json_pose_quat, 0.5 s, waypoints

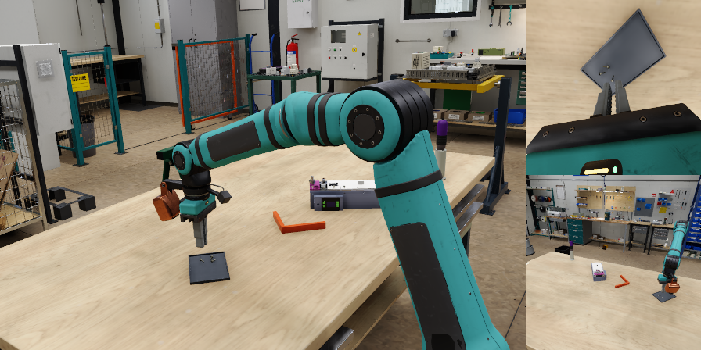R 768 -239 823, 0 1 -100, -14 99 1, 8. Base. Camera 74 720 1361, 45 -84 -30, -89 -45 -5
{"arm": {"position": [0.768, -0.239, 0.823], "rotation": [0.001, 0.070, -0.998, -0.003], "gripper": 0.008}, "base": [0.000, 0.000, 0.000]}

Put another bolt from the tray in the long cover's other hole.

{"arm": {"position": [0.775, -0.238, 0.792], "rotation": [-0.003, -0.155, -0.988, -0.002], "gripper": 0.014}}
